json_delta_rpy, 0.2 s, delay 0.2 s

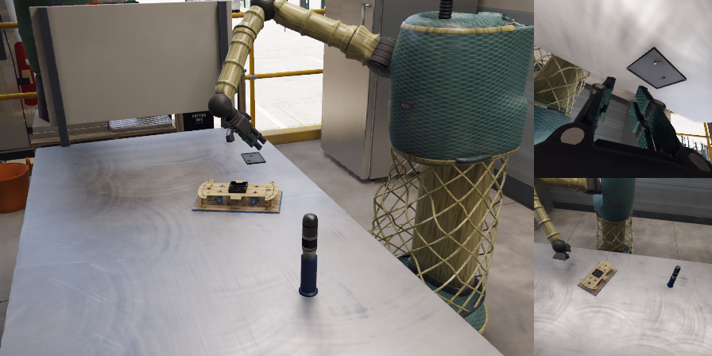R 525 -443 100, -68 -3 -73, 6 -100 -1, 36. Base. Camera 1558 1132 750, -52 -76 -39, -82 57 -1

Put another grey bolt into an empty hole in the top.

{"arm": {"position": {"x": -8.9, "y": -29.0, "z": -11.5}, "rotation": {"roll": -0.5, "pitch": 6.4, "yaw": 0.1}}}
